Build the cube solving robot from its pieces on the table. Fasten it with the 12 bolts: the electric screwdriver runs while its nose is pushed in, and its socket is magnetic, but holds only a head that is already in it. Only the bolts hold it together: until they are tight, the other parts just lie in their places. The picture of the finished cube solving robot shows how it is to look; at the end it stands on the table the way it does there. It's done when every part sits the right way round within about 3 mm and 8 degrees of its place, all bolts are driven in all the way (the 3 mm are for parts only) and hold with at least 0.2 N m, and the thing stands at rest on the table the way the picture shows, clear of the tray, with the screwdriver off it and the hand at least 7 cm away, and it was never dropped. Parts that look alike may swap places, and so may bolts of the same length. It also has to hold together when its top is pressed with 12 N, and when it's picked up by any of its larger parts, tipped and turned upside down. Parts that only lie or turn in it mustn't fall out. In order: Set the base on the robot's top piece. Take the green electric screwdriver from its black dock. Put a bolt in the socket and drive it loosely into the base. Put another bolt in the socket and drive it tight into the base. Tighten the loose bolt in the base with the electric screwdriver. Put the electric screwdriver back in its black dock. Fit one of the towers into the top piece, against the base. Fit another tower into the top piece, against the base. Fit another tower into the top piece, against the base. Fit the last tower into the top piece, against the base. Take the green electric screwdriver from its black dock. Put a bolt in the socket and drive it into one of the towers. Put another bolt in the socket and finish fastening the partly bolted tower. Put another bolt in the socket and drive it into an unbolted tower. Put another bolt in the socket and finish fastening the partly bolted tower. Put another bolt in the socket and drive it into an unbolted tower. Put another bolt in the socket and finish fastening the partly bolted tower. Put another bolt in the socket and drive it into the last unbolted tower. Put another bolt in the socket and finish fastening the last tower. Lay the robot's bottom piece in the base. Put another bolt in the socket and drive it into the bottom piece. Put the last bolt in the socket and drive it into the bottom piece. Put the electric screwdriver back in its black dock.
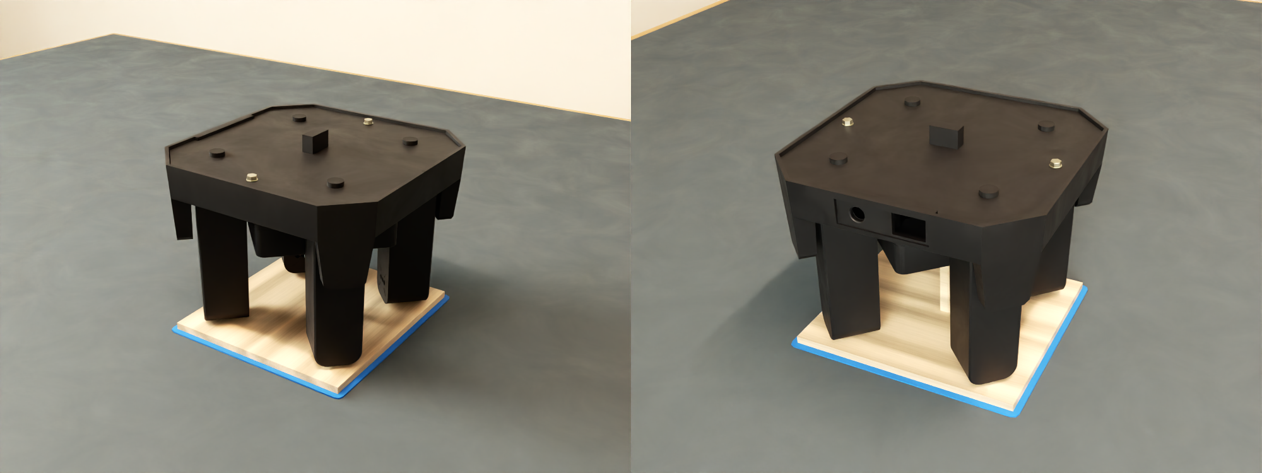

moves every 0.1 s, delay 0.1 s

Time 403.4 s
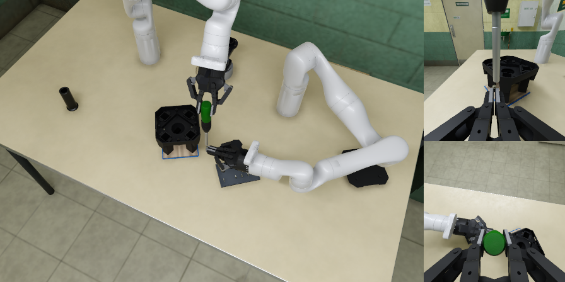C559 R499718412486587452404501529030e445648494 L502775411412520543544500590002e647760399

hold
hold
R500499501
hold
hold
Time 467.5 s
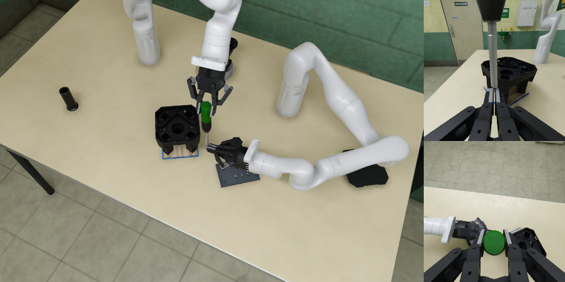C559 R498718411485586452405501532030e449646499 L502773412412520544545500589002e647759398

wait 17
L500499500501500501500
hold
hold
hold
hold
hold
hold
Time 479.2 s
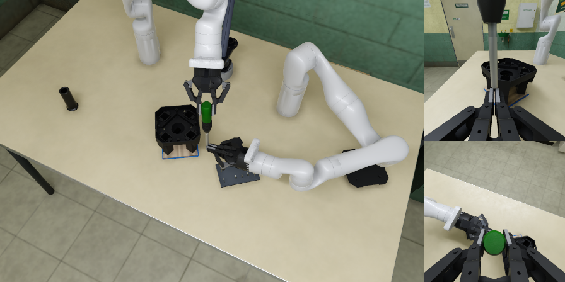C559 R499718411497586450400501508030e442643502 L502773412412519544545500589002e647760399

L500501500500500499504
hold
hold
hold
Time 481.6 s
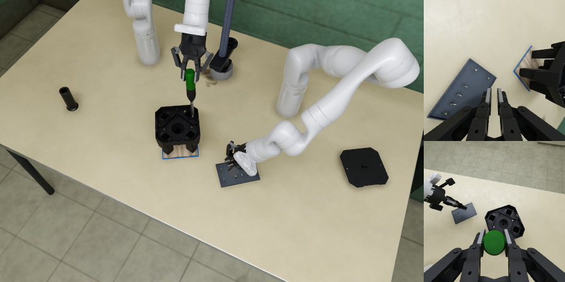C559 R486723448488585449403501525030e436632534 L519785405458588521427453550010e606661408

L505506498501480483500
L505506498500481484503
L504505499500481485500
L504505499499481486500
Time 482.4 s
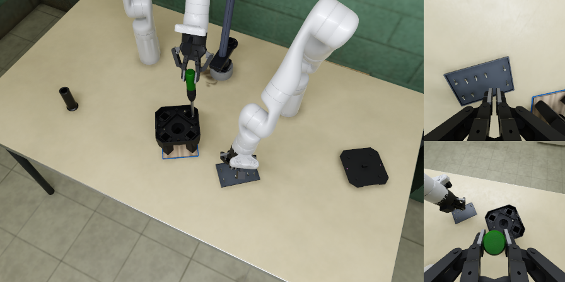C559 R486723448488585449403501525030e436632533 L523791403491599505401491494005e569646424

L503511499497486491500
L503513499497489493500
L503515499498493495500
L503514500499497497500
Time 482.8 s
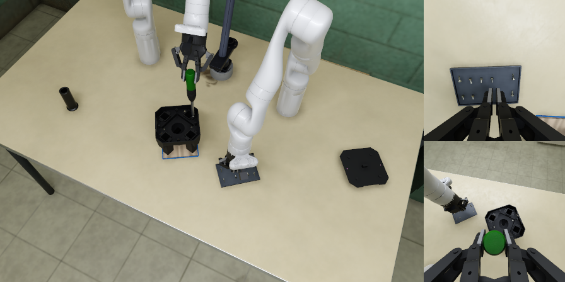C559 R486723448488585449403501525030e436632534 L524796402499600501402499480005e557648426

L502511501499499498500
L500506500
L500503500
L500502500
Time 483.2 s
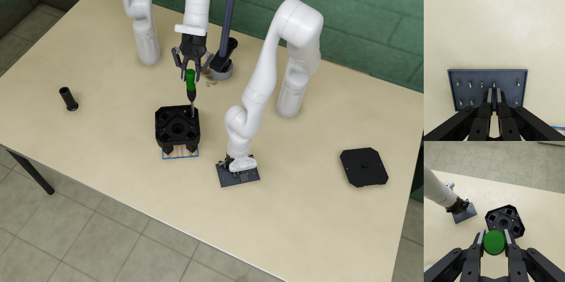C559 R486723448488585449403501525030e436632534 L524799403500600500402500479005e554650425

hold
hold
hold
hold
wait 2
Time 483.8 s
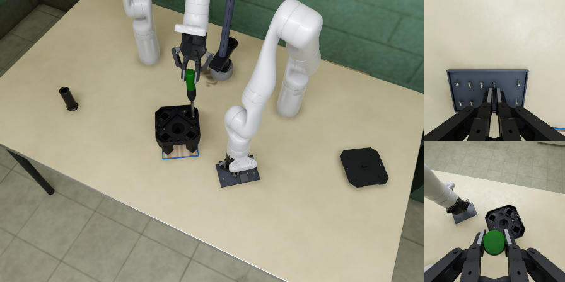C559 R486723448488585449403501525030e436632534 L524799403500600500402500479005e554650425

hold
hold
hold
hold
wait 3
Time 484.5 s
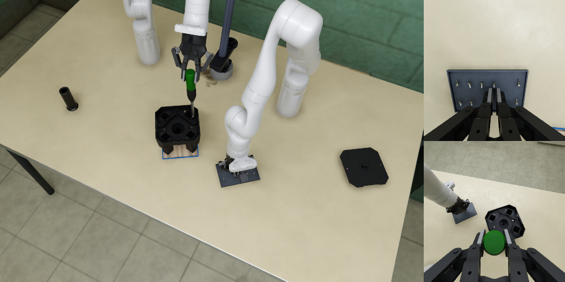C559 R486723448488585449403501525030e436632534 L524799403500600500402500479005e554650425

hold
hold
hold
hold
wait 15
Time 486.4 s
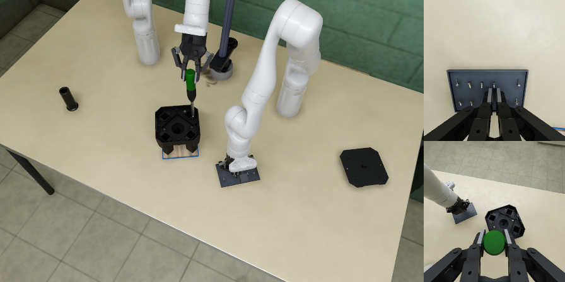C559 R486723448488585449403501525030e436632534 L524799403500600500402500479005e554650425

hold
hold
hold
hold
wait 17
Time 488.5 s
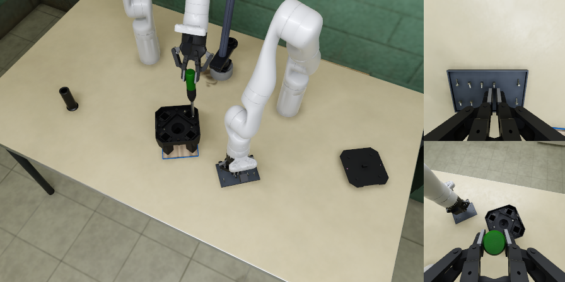C559 R486723448488585449403501525030e436632534 L524799403500600500402500479005e554650425

hold
hold
hold
hold
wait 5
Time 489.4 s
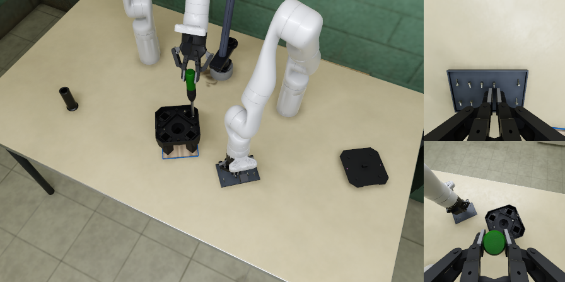C559 R486723448488585449403501525030e436632534 L524799403500600500402500479005e554650425

hold
hold
hold
hold
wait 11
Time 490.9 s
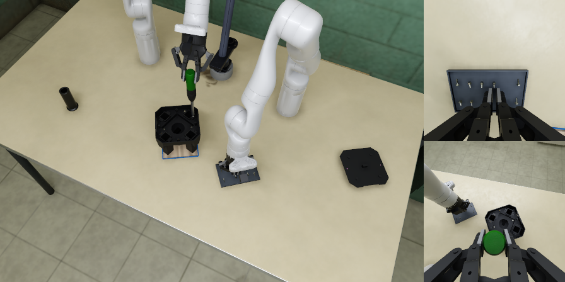C559 R486723448488585449403501525030e436632534 L524799403500600500402500479005e554650425

hold
hold
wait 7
L500501500
R500500500 L500503501
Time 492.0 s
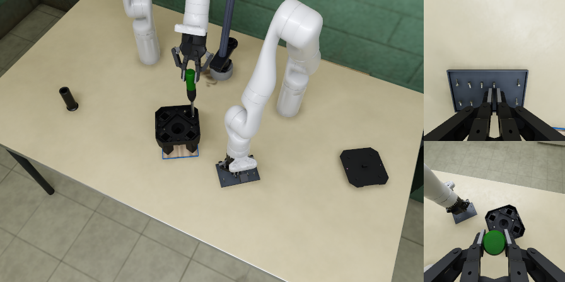C559 R486723448488585449403501525030e436632534 L524799403500600500402500479005e553650425

L501506501
R500501501 L501506500
R500502501 L500505500
R500503501 L499504500
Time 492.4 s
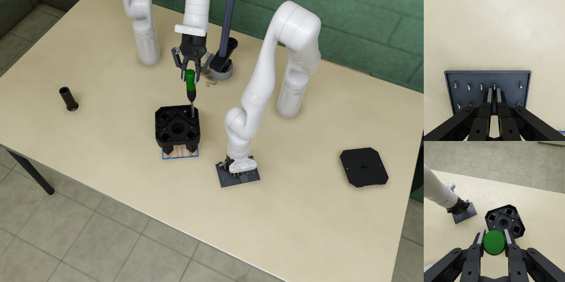C559 R486724448488585449403501525030e436632533 L524802403500600500402500479005e552651423

R500503500 L500504500
R500502500
R500502500
hold
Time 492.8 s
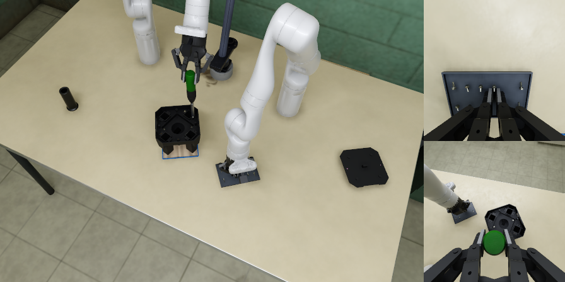C559 R486725448488585449403501525030e436632533 L524802403500600500402500480005e552652423

hold
hold
hold
hold
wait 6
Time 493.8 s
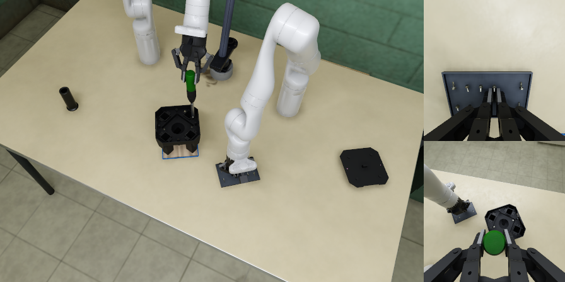C559 R486725448488585449403501524030e436632533 L524802403500600500402500479005e552652423

hold
hold
hold
hold
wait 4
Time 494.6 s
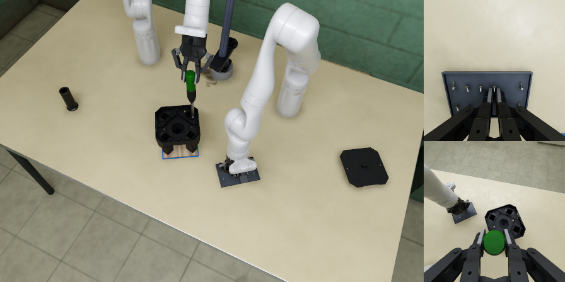C559 R486725448488585449403501524030e436632533 L524802403500600500402500479005e552652423

hold
hold
hold
hold
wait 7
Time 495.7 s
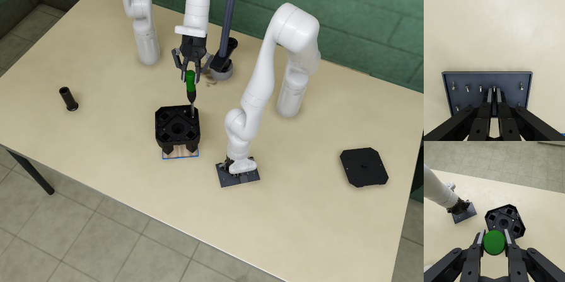C559 R486725448488585449403501524030e436632533 L524802403500600500402500479005e552652423

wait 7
R500501500
hold
R501500500
hold
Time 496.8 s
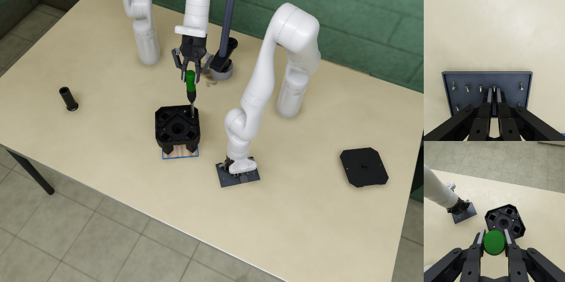C559 R486725448488585449403501525030e436632533 L524802403500600500402500479005e552652423

hold
hold
R501499500
hold
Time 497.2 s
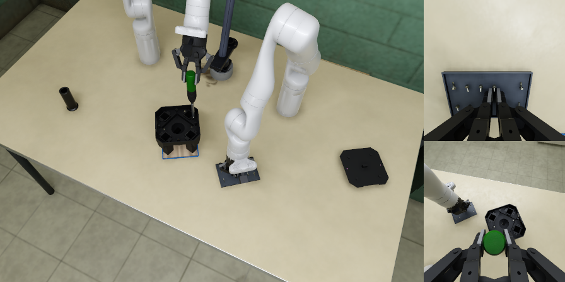C559 R487725448488585449403501525030e436632533 L524802403500600500402500479005e552652423

R501500500
R500501500
R500501500
R500500500
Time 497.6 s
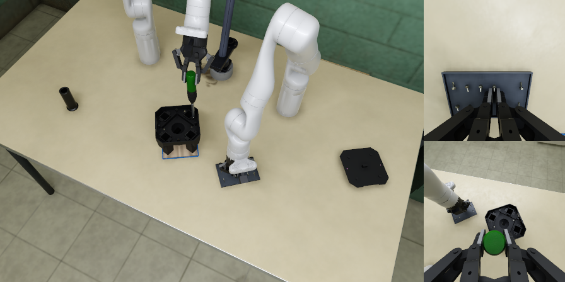C559 R487726448488585449403501524030e437632532 L524802403500600500402500479005e552652423

hold
hold
hold
hold
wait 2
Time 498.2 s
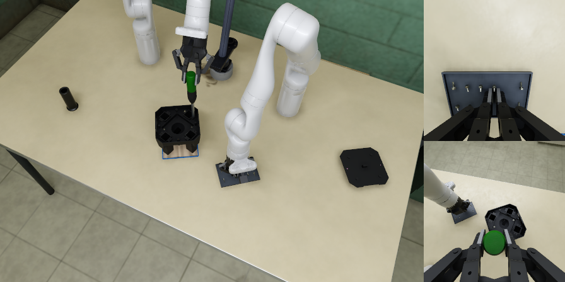C559 R487726448488585449403501525030e437632532 L524802403500600500402500479005e552652423

hold
hold
hold
hold
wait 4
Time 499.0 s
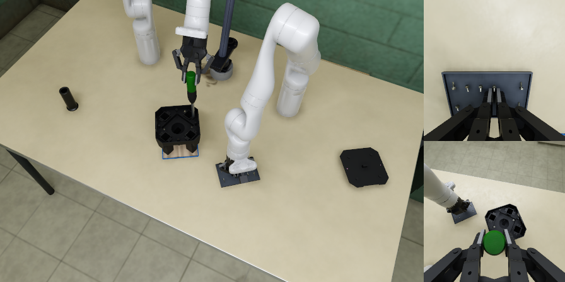C559 R487726448488585449403501525030e437632532 L524802403500600500402500479005e552652423

hold
hold
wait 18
R500502501
R500505501
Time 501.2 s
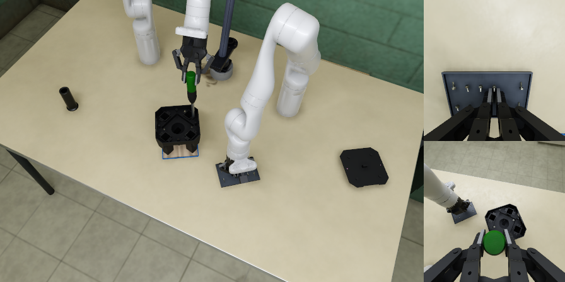C559 R487726448488585449403501525030e437632532 L524802403500600500402500479005e552652423

R500507500
R500508500
hold
R500506500
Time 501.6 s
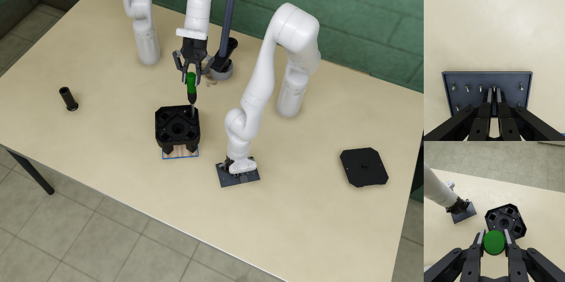C559 R487727448488585449403501524030e437632532 L524802403500600500402500479005e552652423

R499506500501501499500
R500506500
hold
R500507501
